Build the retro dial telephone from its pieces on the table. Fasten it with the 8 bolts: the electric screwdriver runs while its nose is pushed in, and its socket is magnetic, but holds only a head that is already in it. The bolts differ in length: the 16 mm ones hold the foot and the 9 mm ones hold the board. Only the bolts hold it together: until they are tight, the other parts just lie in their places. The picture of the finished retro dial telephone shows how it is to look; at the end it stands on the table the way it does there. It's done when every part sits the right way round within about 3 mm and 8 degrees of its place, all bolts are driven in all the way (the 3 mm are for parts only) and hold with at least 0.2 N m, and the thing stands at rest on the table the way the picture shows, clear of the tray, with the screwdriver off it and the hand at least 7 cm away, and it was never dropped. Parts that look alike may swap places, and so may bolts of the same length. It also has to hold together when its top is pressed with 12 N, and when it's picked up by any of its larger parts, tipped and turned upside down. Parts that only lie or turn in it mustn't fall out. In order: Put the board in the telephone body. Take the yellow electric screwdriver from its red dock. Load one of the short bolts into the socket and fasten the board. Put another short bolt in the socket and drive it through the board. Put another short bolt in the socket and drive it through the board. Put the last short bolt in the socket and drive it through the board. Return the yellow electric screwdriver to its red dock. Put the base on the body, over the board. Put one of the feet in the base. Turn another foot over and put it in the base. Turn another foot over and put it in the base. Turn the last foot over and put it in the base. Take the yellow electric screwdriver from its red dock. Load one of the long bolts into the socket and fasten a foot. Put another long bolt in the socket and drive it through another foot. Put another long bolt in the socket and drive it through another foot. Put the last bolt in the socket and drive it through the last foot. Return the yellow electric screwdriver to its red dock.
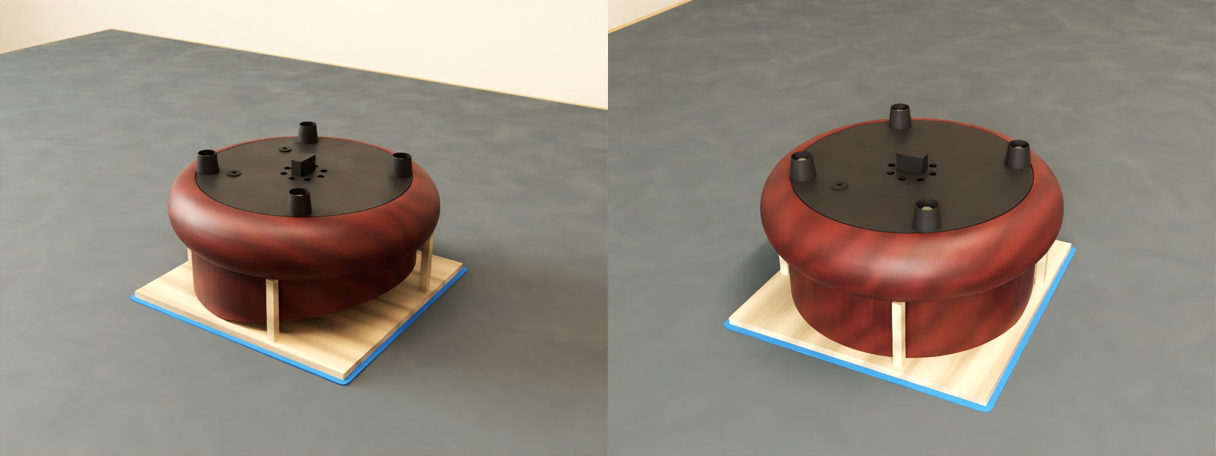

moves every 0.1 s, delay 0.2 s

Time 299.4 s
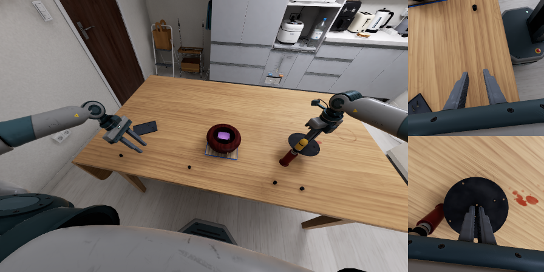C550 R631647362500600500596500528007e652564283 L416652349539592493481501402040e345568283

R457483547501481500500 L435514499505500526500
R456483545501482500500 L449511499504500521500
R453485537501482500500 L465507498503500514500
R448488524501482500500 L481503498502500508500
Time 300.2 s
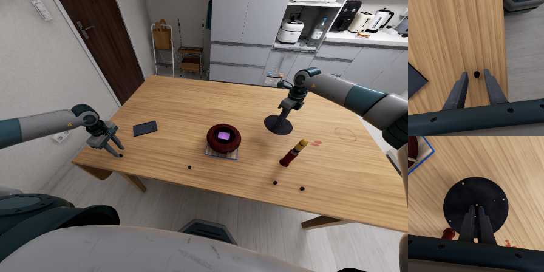C550 R601639385500600501577499563007e632562306 L388659348501600500481500402036e343563280

R435497485500482500500
R435497485499482501500
R435497485499481501500
R435496485500481501500
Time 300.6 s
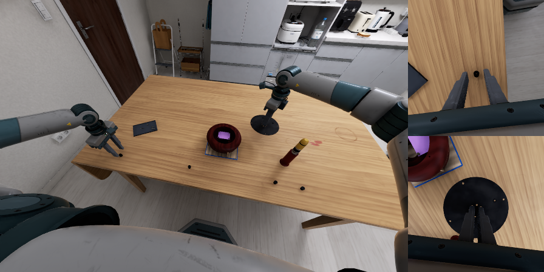C550 R580637381501600501563499578007e626560310 L388658348501600500481500402036e343563280

R435496485500481500500
R435496485500482500500
R436496486500482500500
R435496486500482501500
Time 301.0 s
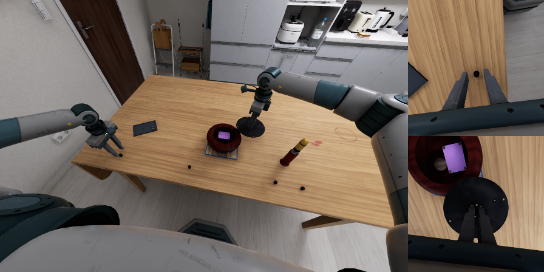C550 R560636377500600501545499589007e617561316 L388658348501600500481500402036e343563280

R438498486500482501500
R445501487500484501500
R457504489500487500500
R472506493
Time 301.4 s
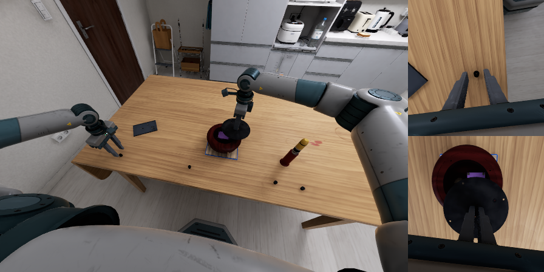C550 R539636372500600500527500596007e606561322 L388658348501600500481500402036e344563280

R484506495500495501500
R494504497500498501500
hold
hold
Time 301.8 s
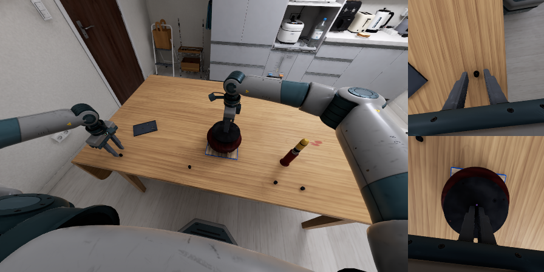C550 R530638370500600500518500598007e602563324 L388658348501600500481500402036e344563280

R500498499
hold
hold
hold
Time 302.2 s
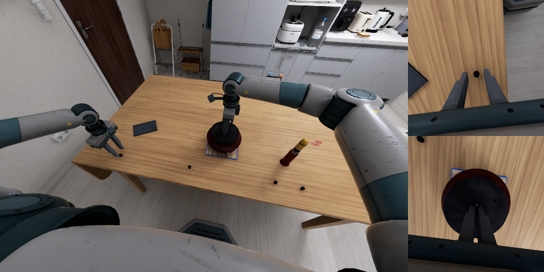C550 R530639370499600500517500598007e601563324 L388658348501600500481500402036e344563280

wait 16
L500499499500500500503
R501501499500500499500 L499501499
R501503499501500499500 L497504500500500500493
R502508500501501498500 L495509500
R502512500502501498500 L493514500
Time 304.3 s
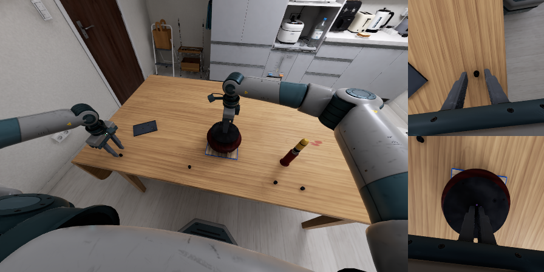C550 R530639370500600500518500598007e601563324 L388659348501600500481500402030e344563280

R502513500 L494517500
R502512499 L496517500
R502509499 L498514499
R502506499500500500515 L499509499
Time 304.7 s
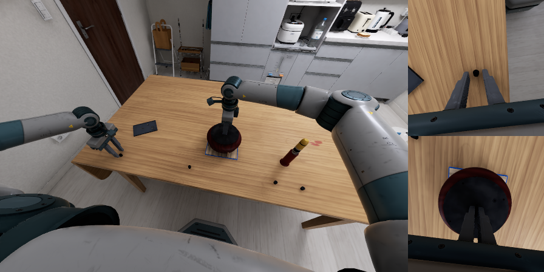C550 R530643371502600502518498598007e600565324 L386664348501600500481500402031e344565280

R502503499500500500507
hold
hold
L501499499500500500477
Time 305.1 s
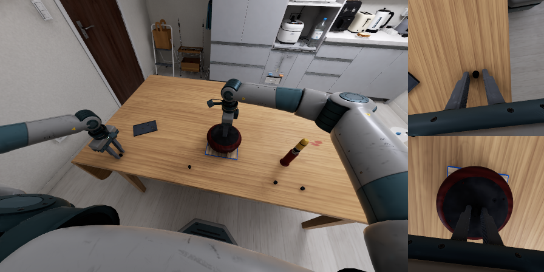C550 R530645371502600502518498598014e600566324 L385666349501600500481500402031e344566281

R500499498
R500499496499500501500
R499499494498500502500
R499499494
